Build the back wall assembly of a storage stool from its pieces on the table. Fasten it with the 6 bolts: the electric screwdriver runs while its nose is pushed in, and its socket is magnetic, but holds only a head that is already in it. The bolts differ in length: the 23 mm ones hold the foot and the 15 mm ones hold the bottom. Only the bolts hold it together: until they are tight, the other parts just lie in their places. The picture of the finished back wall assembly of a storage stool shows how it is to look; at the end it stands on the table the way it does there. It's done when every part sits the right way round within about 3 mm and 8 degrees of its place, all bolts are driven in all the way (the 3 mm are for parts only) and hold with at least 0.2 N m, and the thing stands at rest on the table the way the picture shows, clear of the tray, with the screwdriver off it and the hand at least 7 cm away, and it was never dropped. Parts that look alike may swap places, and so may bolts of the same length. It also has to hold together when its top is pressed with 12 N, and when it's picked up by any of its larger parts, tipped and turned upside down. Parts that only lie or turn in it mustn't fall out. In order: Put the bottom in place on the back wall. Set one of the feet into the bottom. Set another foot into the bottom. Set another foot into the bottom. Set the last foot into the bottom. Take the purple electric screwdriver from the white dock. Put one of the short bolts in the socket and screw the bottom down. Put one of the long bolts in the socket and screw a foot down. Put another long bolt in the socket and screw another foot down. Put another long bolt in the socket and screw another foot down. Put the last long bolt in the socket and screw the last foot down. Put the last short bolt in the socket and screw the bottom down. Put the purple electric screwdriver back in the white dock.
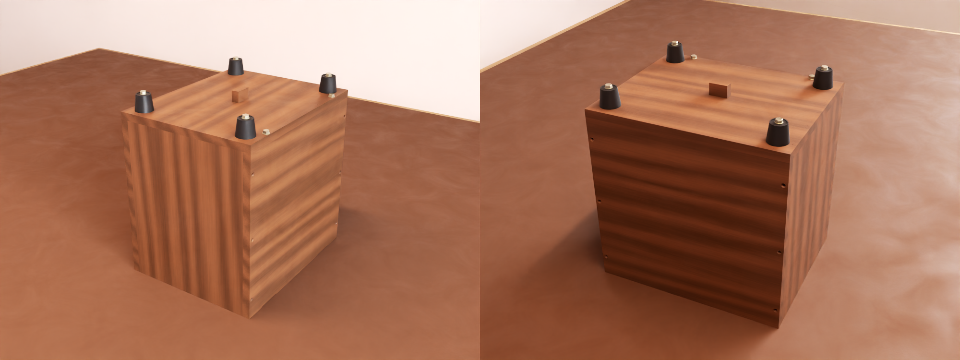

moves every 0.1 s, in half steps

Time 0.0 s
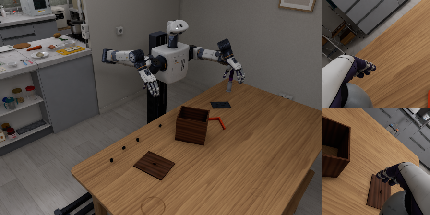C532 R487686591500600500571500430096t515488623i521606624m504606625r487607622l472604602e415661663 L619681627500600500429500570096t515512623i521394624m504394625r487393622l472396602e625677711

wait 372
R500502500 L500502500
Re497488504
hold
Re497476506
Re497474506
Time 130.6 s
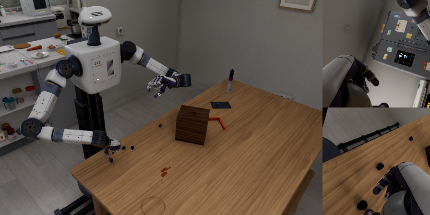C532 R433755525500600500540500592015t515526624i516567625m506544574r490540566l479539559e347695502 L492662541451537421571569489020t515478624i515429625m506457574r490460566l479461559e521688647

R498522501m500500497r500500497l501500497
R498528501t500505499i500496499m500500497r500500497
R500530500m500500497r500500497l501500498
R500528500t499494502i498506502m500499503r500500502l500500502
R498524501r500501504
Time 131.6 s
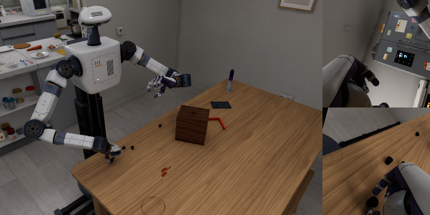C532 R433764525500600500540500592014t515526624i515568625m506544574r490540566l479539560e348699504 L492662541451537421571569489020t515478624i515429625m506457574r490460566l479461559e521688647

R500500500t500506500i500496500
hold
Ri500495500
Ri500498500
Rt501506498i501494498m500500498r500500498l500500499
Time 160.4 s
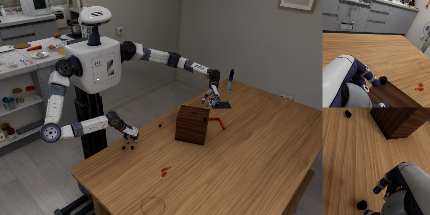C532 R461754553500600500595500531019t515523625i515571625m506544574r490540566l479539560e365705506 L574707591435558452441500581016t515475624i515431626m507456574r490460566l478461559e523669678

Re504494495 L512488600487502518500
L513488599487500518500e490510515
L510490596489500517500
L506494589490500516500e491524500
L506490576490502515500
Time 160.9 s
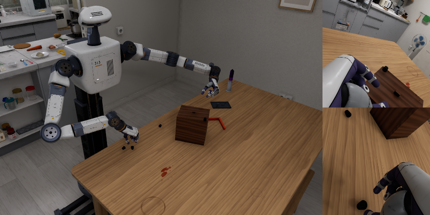C532 R461754553500600500595500531019t515523625i515571625m506544574r490540566l479539560e365704506 L576703615427543446441500581016t515475624i515431626m507456574r490460566l478461559e521670682

L505494556493502513500
L504496538495502507500
L502496521
L500498509499500503500
hold
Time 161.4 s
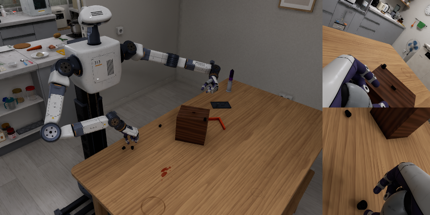C532 R461754553500600500595500531019t515523625i515571625m506544574r490540566l479539560e365703506 L577701626424534445441500581016t515475624i515431626m507456574r490460566l478461559e521671680

hold
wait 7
Rt500503500i500497500
R500504500t500505499i501496499m500500499
R500510500t500510498i501492498m501500497r500500498l500500497
R500520500t500509498i501493499r500500497l501500497
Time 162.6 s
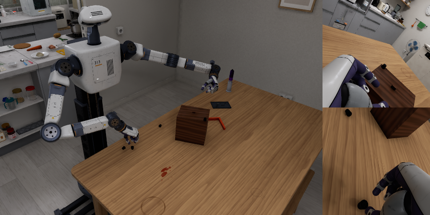C532 R461755553500600500595500531008t515531623i516564624m506544572r490540564l478539558e365704506 L577701626424534445441500581016t515475624i515431626m507456574r490460566l478461559e521671680

R502528499m500500497
R502534499i500497500m500500497r500500497l501501498
R500532500t500492502i499505502m500500503r500500502l500500502
R500528500r500500502l500499503
R500522500
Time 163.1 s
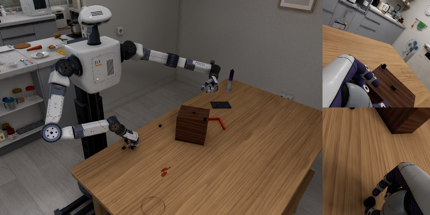C532 R461762553500600500595500531011t515528624i515566626m507543573r491540564l479539558e364706508 L577701626424534445441500581016t515475624i515431626m507456574r490460566l478461559e521671680

R500514500i500502500r499500502
R498508501l500500501
hold
R500502500
hold
Rt500506500i500494500
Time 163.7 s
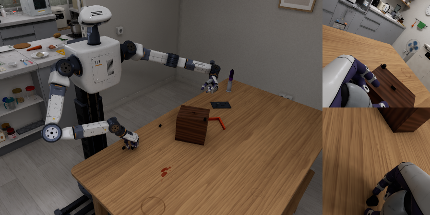C532 R461764553500600500595500531014t515526625i515567626m507544574r490540566l479539560e364706509 L577701626424534445441500581016t515475624i515431626m507456574r490460566l478461559e521671680

hold
Rt500503500i500497500
Rt500505499i501494499m500500499r500501499l500500499
Rt500509497i501490497m500500497r500500497l500500497
Ri501491498l501500497
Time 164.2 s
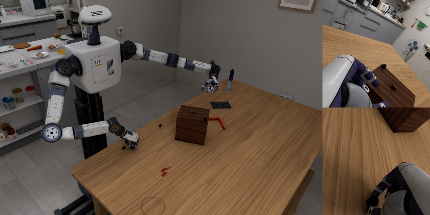C532 R461764553500600500595500531005t515532624i515560625m507544572r490540564l479539558e364706508 L577701626424534445441500581016t515475624i515431626m507456574r490460566l478461559e521671680

Rt500507498i501494498m500500497r500500497
Rt501506499m500500497r500500497l501501497
Rt501505499m500500497
Ri501495499m500500497r500501498
Ri501496499m500500497l500501499
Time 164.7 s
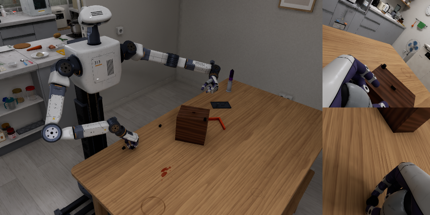C532 R461764553500600500595500531005t515532624i516561625m507544568r490540560l479540554e364706508 L577701626424534445441500581016t515475624i515431626m507456574r490460566l478461559e521671680

Rt500505499m500500499
Rt500504499i500496499r500501499
Rt501503499i500497499m500500501r500501500l500500501
Rm500500502r500500501
Rl500499501
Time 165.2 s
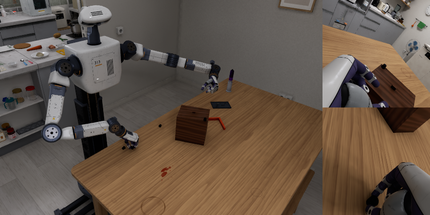C532 R461764553500600500595500531005t516532624i516561625m507544568r490541561l478540555e364706508 L577701626424534445441500581016t515475624i515431626m507456574r490460566l478461559e521671680

Rt500504499i500496499r500500501
Rt500506499i501494498
Rt500507499i501493498m500500498r500501498l500501499
Rm500500497l500501498
R500498500t501505499i501495499 L498498496499502498500t500502500i500498500
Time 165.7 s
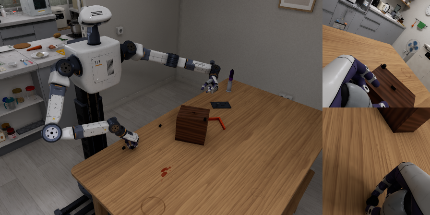C532 R461764553500600500595500531005t515532625i516561625m507544566r490542559l478541554e364706508 L577701626424534445441500581016t515475624i515431626m507456574r490460566l478461559e521671680

R500492500i501496499m500500499 L494496492495502496500
R501484497t500504499m500500501l501500500 L484490482490504489500t500502500e486514521
R501476497i500496499r500500501l501500501 L469484471484506483500e476522535
R503464496504498500500t500503499i500497499m500500502 L454476459479510477500e468532537
R505448493509498500500r500499502l500499501 L440468446473512469500e464542530
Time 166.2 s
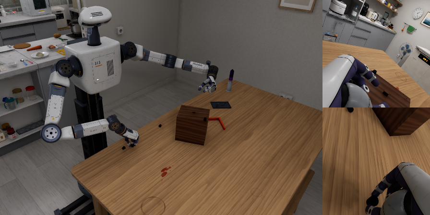C532 R461758552501600502595499532005t515532624i515561625m507544568r490542560l479541554e364705507 L570698619426538445447517583019t515477624i515429626m507456574r490460566l478461559e517675686

R510432485518496500500l500499501 L434464438467514463500e462552518
R517420480526494498500m500500501 L434460433464514460500e464560501
R525410474534494496500l500500501 L431458432464514460500
R529404469540492495500m499500501r500500501 L425456431462514461500
R530402466545492495500 L422458433462516461500
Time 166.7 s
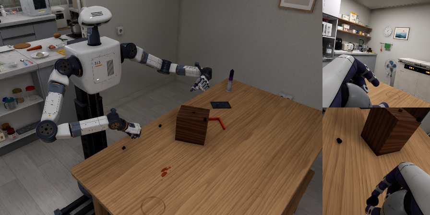C532 R466737547503596527593488535005t515532624i515561625m506544569r490541562l478540556e366695498 L553688602433544441470557577019t515477624i515429626m507456574r490460566l478461559e509688687

R528398467546492494500m500500501 L424460432462516461500
R527398470546492494500 L425460431464516460500
R528400472546492494500 L427460430464514460500
R531400473546492494500 L427460430463514459500e493536452
R531402473546492494500 L427458430464516460500
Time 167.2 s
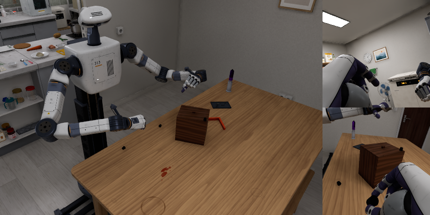C532 R473714542504581559590471533005t515532624i516561625m507544569r490541562l478540556e369691494 L536679586440547435500581559019t515477624i515429626m507456574r490460566l478461559e506699678

R529402474546490494500 L425456431464516460500
R528402472546490494500 L424460429462516461500
R528402472546492494500 L424462429462516461500e501522432
R530402471546492494500 L424462429464516460500
R531406473546492494500 L426462432464514460500
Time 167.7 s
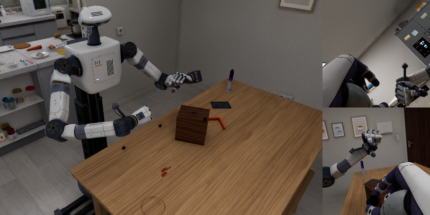C532 R481686535502549587585453524005t515532624i516561625m507544570r490541562l478540556e380692496 L516668567447545428540588525019t515477624i515429626m507456574r490460566l478461559e507704661

R533408472545492495500 L425462435464514460500
R529414474540492495500e554496508 L425464435464516460500
R523426479534492496500 L428466436467514463500
R518444486528494497500 L434474438471512470500
R511462492520498499500 L443484442476510476500
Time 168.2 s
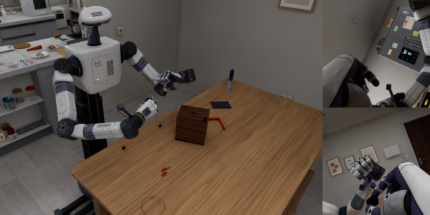C532 R487666530498520598582444513005t515532624i516561625m507544570r490541562l478540556e392692499 L499660550451539422567574495019t515477624i515429626m507456574r490460566l478461559e507706641

R506478495511498499500 L454496447484506483500e496496453
R503490496504500500500 L468506456492502489500
R502498499502500499500 L477510465495502496500
R501500502 L486508478
L493506486
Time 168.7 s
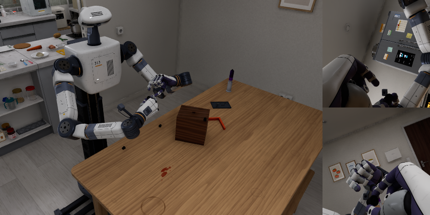C532 R487664530498517599581443512005t515532624i516561625m507544570r490541562l478540556e394692500 L492661542452537421571569489019t515477624i515429626m507456574r490460566l478461559e505705632

hold
hold
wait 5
L499500498t500497499i500503499
L497502495t501493499i501508499m500500498r500500499l501500499
L494504489t501491498i501509498m500500497r500500497l501499497
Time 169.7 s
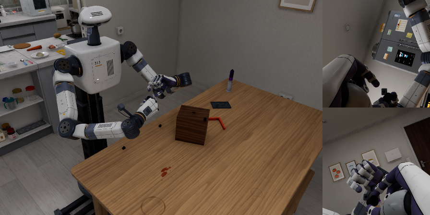C532 R487664530498517599581443512005t515532624i516561625m507544570r490541562l478540556e394692500 L492661541452537421571569489015t515474624i515433625m507456574r490460565l479461559e505705631

L492506484m500500497
L489508479t499503501i499496501m499500502r500500502l500500502
Ri500497499 L488510477m499500502r500500502l500500502
L491510478m500500502r500500502l500500502
L491508482m500500501r500500501l500500501
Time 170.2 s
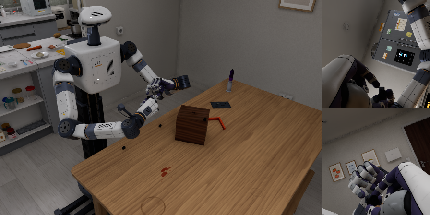C532 R487664530498517599581443512005t515532624i515561625m507544570r490541562l478540556e394692500 L489663536451537421571569489013t515473624i515433625m506456573r490460565l479461559e503706628

L493506486t500501500
L493504490
hold
hold
Lt500497500i500504500
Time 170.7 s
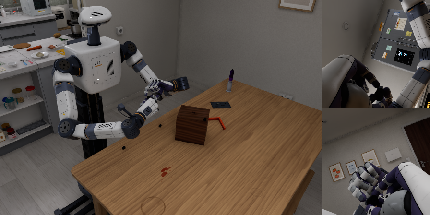C532 R487664530498517599581443512005t515532624i515561625m507544570r490541562l478540556e394692500 L488664534452537421571569489015t515474624i515433625m506456574r490460566l479461559e503706627

L500502500t500495500i500505500
Li500506500
Lt500496500
Lt500497499i501505499m500500499r500500499
Lt500494498i501508497m500500497r500500497l500500497
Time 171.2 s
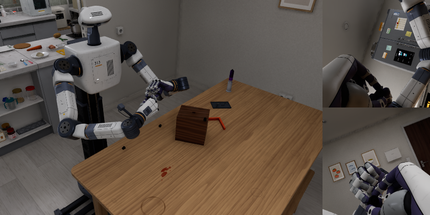C532 R487664530498517599582443512005t515532624i515561625m507544570r490541562l478540556e394692500 L488664534452537421571569489006t515468624i515438626m506456574r490460566l479461559e503706627

Lt500499501i500501500m500500501r499500500l500501500
Ri500497500 Lt500499500i500502499m500500501r500500501l500500501
Lt501495499i501506499m500500499r500499500l500499500
Rt501503499 Li501507498m500500497r500500497l500500497
Lm500500497r500500497l500500497
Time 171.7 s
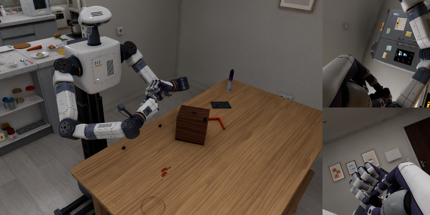C532 R487664530498517599581443512005t515532624i515562626m507544570r490541562l478540556e394692500 L488664534452537421571569489005t515467624i516440625m506456572r490460563l479461557e503706627

Lt500498499i501504499m500500497r500500497
Rt501502500 Li501503499m500500497r500499498l500499498
Lt500499500i500502500l500499499
Lt500498500m500501500
Lt500497499i500504499m500500501l500500501
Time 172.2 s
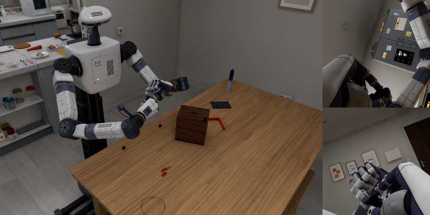C532 R487664530498517599581443512005t515532624i515561626m507544570r490541562l478540556e394692500 L488664534452537421571569489006t515468624i516439626m506456569r490459561l479460555e503706627

Lt500498500r500500501
Lt500499500i500503499
Lm500500501r500500501
Lt500499500i500501500r500500501l501501501
Lm500500502
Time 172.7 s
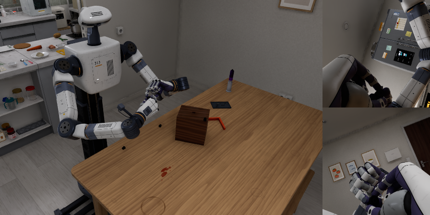C532 R487664530498517599581443512005t515532624i515561626m507544570r490541562l478540556e394692500 L488664534452537421571569489006t515468624i515439626m506456570r490459563l479460557e503706627

Lr500500502l500500501
Lt500500499l500500501
Lm500500501
Ll500500501
Lm500500501
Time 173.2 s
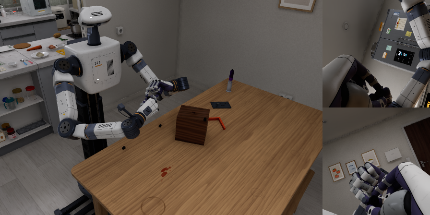C532 R487664530498517599581443512005t515532624i515561626m507544570r490541562l478540556e394692500 L488664534452537421571569489006t515468624i515439626m506456572r490459564l479461558e503706627

Lt500499500i501504499
Lt500497500i501505499m500500499r500500499l500500499
Lm500500498r500500498
Lm500500497l500500498
Lt500499500i500503499
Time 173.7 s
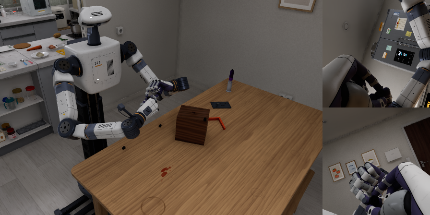C532 R487664530498517599581443512005t515532624i515561626m507544570r490541562l478540556e394692500 L488664534452537421571569489005t515468624i516440626m506456570r490459563l478460557e503706627

Li500502499
Lm500500501r500500501l501500501
Lt500499500
Li500501500m500500502
Lr500500501l500500501
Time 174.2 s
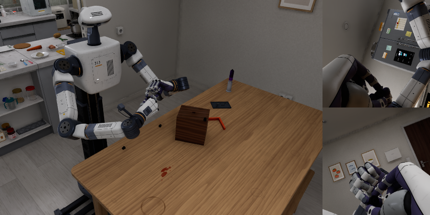C532 R487664530498517599581443512005t515532624i515561626m507544570r490541562l478540556e394692500 L488664534452537421571569489006t515468624i515439626m507456571r490459563l479460557e503706627

hold
Rt501503499 Lt500500499m500500501
Lr500500501
hold
Ll500500501
Lt500498500i500504499
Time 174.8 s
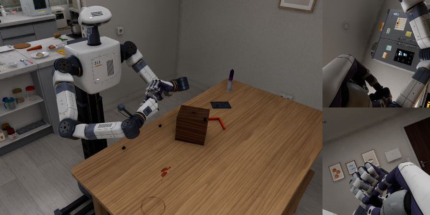C532 R487664530498517599581443512005t515532624i515561626m507544570r490541562l478540556e394692500 L488664534452537421571569489006t515469624i515439626m507456573r490459565l479461558e503706627

Lt500497500i501505499m500500499r500500498l500500499
Lm500500498l500500498
Lm500500497r500500497l500500498
Rt501502500 Li500503499
Rt500501500i500499500 Lr500500499
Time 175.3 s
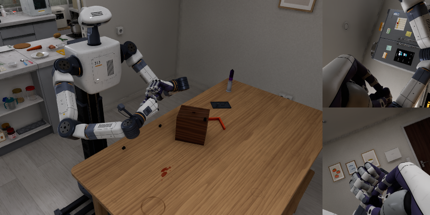C532 R487664530498517599581443512005t515532624i515561626m507544570r490541562l478540556e394692500 L488664534452537421571569489005t515468624i516440626m507456570r490459562l479461557e503706627

Rt500499500i500501500
Rt500497500i500503500
Rt500495500i499505500
Rt500493500i500508500m500500502r500500502l500500501
Rt500495500i500505500l500500502
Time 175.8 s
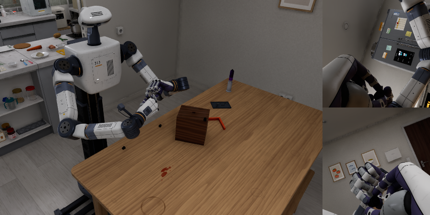C532 R487664530498517599581443512012t515528624i515566626m507544570r490541562l478540556e394692500 L488664533452537421571569489005t515468624i516440626m507456570r490459562l479461556e503706627

Ri500503499m500500502r500500502l501499503 Lm500500501
Rm500500502r500500502
hold
Rm499500502l500500501
Rr500500501
Ri500499500
R499500498
L501498502
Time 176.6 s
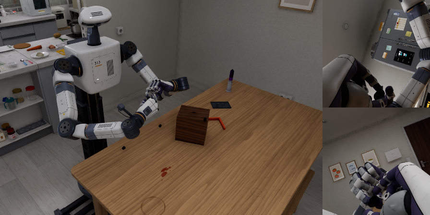C532 R487664530498517599581443512017t515524624i515569625m506544574r490541566l479539559e394692500 L488664534452537421571569489006t515468624i516440626m507456570r490459562l479461556e503706627

R500498491 L504496507
R499496485 L508496511
R495496473499502503500 L515496519503498501500
R489500465e495500498 L518498527505496502500t501497499
R472506456497504508500 L526502536513494507500
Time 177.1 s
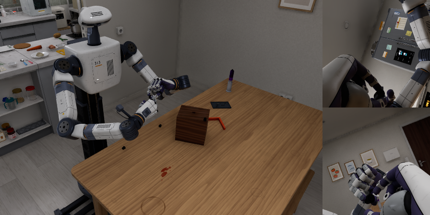C532 R486664526498517598582444511017t515524624i515569625m506544574r490541566l479539560e393691499 L490664536452538421571570490006t515468624i516440626m507456570r490459562l479461556e504706630

R458514450498506513500 L530512545520492512500
R443520442496510518500 L538522555529488516500
R434526438496512522500 L542530559535484520500e513498586
R425530435493514526500 L549536563541482522500
R421530435494514528500 L550540566544480524500
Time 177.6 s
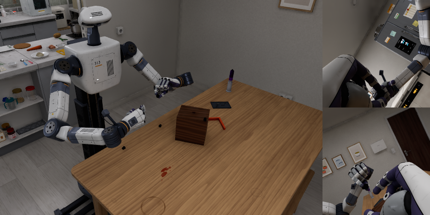C532 R474668512503520598590456506017t515524624i515569625m506544574r490541566l479539560e377690494 L499669549455549426562578514005t516468624i516440626m507456570r490459562l479461556e506706647

R422536437494514528500 L550540566544480524500
R426546440493514526500 L550540566545480526500t499498499
R433558445493514526500 L552540565545480526500
R442568454495512525500e438480498 L551540563544480524500t500497500
R451578458494512528500 L552542565544480524500i500502499
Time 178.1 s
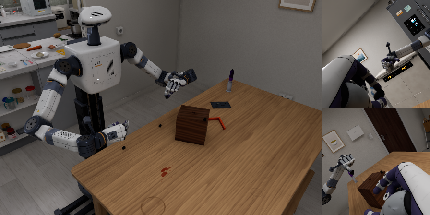C532 R455682496511527596598480495017t515524624i515569625m506544574r490541566l479539560e357686492 L513680568453567442536574556006t515468624i516440626m507456570r490459562l479461556e508701669

R460584462493512526500 L553544567544480524500
R465578468494512523500 L553544567545480526500
R471566475496510518500 L555544566547480525500e508448563
R477546483498508513500 L552544565546480523500
R485530490497504508500 L550546566546480523500
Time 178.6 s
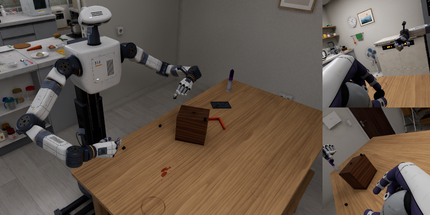C532 R447699489514533593599498486017t515524624i515569625m506544574r490541566l479539560e350684494 L526691585446575461509551585005t515468624i516440625m507456571r490459562l479461556e509690686

R493514495498502505500 L548546565544480524500
L549544564544480524500
L549546563544482524500
R500500500 L547548559541482522500t500498499
L540550547534486518500
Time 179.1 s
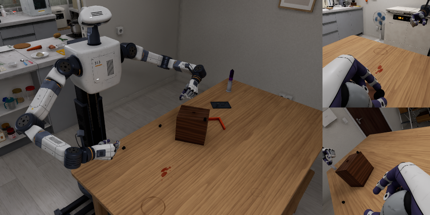C532 R446701488514534593599500485017t515524624i515569625m506544574r490541566l479539560e349684494 L537703602436574479486516598005t515468624i516440625m507456571r490459562l479461556e510680693

L533550537528488515500
L520546526519492510500
L510540515512496505500
L504530507
L501520502
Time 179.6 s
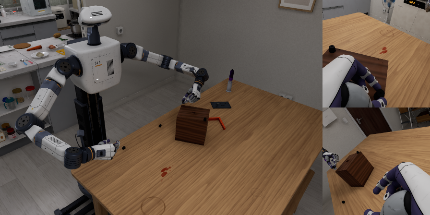C532 R446701488514534593599500485017t515524624i515569625m506544574r490541566l479539560e349684494 L542713608431570486479500598006t515468624i516440625m507456571r490459562l479461556e511680692

L500510500
hold
hold
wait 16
L500504500
L502506499
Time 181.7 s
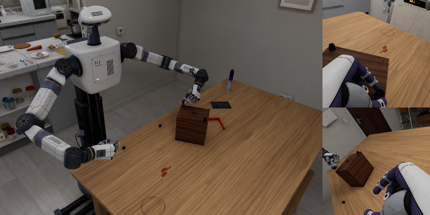C532 R446701488514534593599500485017t515524624i515569625m506544574r490541566l479539560e349684494 L542715608431571486480500598006t515468624i516440625m507456571r490459562l479461556e511681692

L502512499
L501514497e502500499
L501516497
L502514499
L501510502
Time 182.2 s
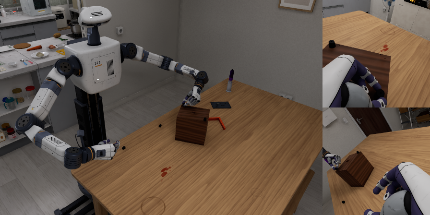C532 R446701488514534593599500485017t515524624i515569625m506544574r490541566l479539560e349684494 L542718608431571486480500598006t515468624i516440625m507456571r490459562l479461556e511681691

L501508502
hold
hold
Lt500499500i500501500
Lt500501500i500501500
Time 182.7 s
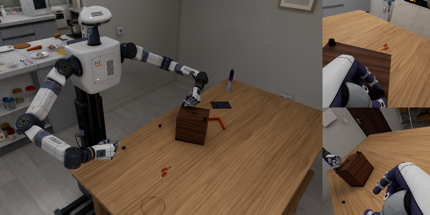C532 R446701488514534593599500485017t515524624i515569625m506544574r490541566l479539560e349684494 L542719608431571486480500598006t515468624i515440625m507456571r490459562l479461556e511682691

Lt500502500i500498500
Lt500504500i500496500
Lt500506500i499492500m500500501r500500501l500500501
Lt500504500m500500502r500500503l500500502
Lm500500503
